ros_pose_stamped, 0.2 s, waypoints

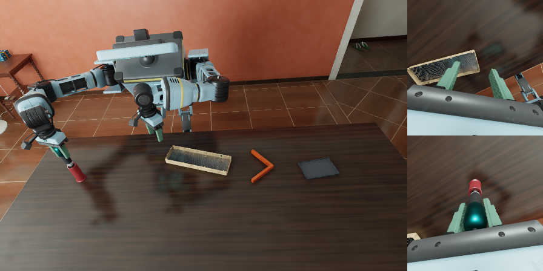R 577 -349 178, 2 0 -100, -27 -96 0, 34. L 511 52 202, 0 0 -100, -72 -70 0, 60. Base. Camera 1241 318 887, -72 -6 -69, 0 100 -8
right_pose: {position: {x: 0.5774, y: -0.3494, z: 0.1785}, orientation: {x: 0.991, y: -0.136, z: 0.008, w: 0.000}}
right_gripper: {position: 0.0340}
left_pose: {position: {x: 0.5110, y: 0.0522, z: 0.2019}, orientation: {x: 0.921, y: -0.389, z: 0.000, w: 0.002}}
left_gripper: {position: 0.0600}
base: {forward: 0.0000, left: 0.0000, turn_left: 0.000}

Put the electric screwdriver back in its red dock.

right_pose: {position: {x: 0.5774, y: -0.3494, z: 0.1745}, orientation: {x: 0.990, y: -0.143, z: 0.005, w: -0.001}}
right_gripper: {position: 0.0197}
left_pose: {position: {x: 0.5114, y: 0.0517, z: 0.2025}, orientation: {x: 0.923, y: -0.385, z: 0.001, w: 0.002}}
base: {forward: 0.0000, left: -0.0004, turn_left: 0.000}
